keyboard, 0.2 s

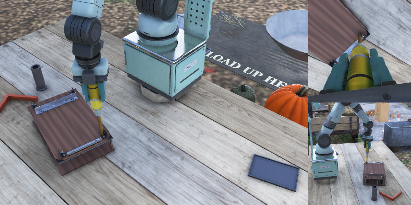R -184 629 754, 1 100 1, 100 -1 0, 36. Camera 871, -1 66 75, 100 1 0

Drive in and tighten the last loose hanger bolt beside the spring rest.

> f1 w1 x34
